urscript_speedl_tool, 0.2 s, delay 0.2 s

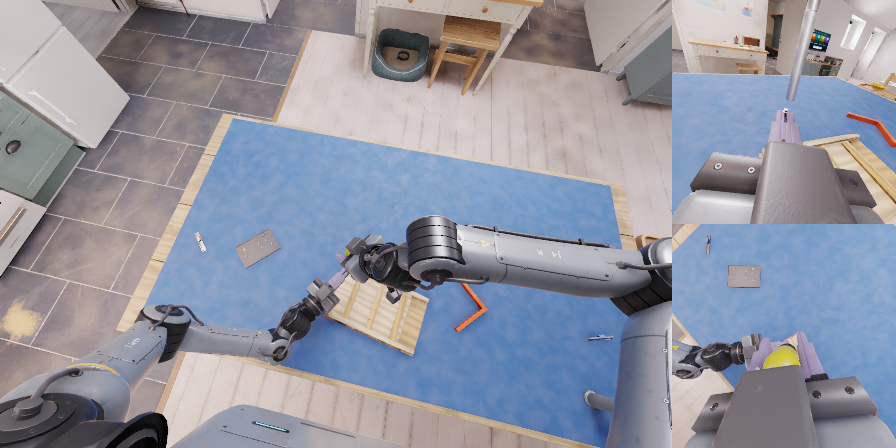R 30 604 160, -35 87 35, 70 0 72, 37. L 28 793 145, 69 7 72, 72 0 -70, 2. Base. Camera 933, 0 93 36, 100 0 0

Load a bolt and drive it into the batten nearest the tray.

speedl(in_tool([0.000, 0.000, 0.000, 0.00, 0.00, 0.00]), a=5) # right
rq_move(254) # right
speedl(in_tool([0.036, 0.007, 0.000, 0.00, 0.00, 0.00]), a=5) # left
rq_move(255) # left
set_base([0.000, 0.000, 0.00])
